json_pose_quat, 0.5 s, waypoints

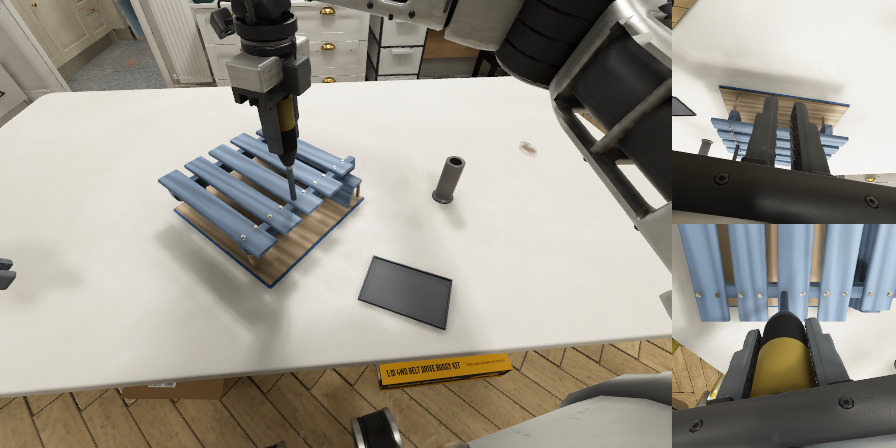R 503 -43 221, 1 0 -100, 77 -64 0, 36. L 374 302 185, 25 -43 -87, 86 51 0, 12. Base. Head -15 49. Camera 115 -20 459, 64 -17 -75, -26 -97 0
{"right": {"position": [0.503, -0.043, 0.221], "rotation": [0.001, 0.907, 0.422, 0.003], "gripper": 0.036}, "left": {"position": [0.374, 0.302, 0.185], "rotation": [0.224, 0.480, 0.838, -0.130], "gripper": 0.012}, "base": [0.000, 0.000, 0.000], "head": [-0.262, 0.854]}

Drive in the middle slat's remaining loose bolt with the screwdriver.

{"right": {"position": [0.503, -0.043, 0.215], "rotation": [-0.002, 0.906, 0.422, 0.002], "gripper": 0.020}, "left": {"position": [0.375, 0.302, 0.184]}, "head": [-0.261, 0.854]}
